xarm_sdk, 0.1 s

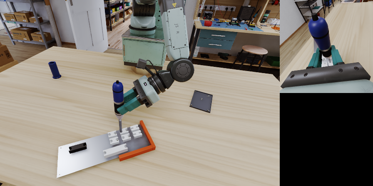R 559 27 911, 43 -75 -50, -87 -49 -1, 32. Camera 897 161 1247, -77 -16 -61, -23 97 3
arm.set_servo_cartesian([559.0, 26.6, 911.2, -179.3, -60.0, -61.0])
arm.set_gripper_position(293)

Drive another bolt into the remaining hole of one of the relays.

arm.set_servo_cartesian([558.0, 27.6, 908.1, -179.1, -60.0, -61.2])
arm.set_gripper_position(4)
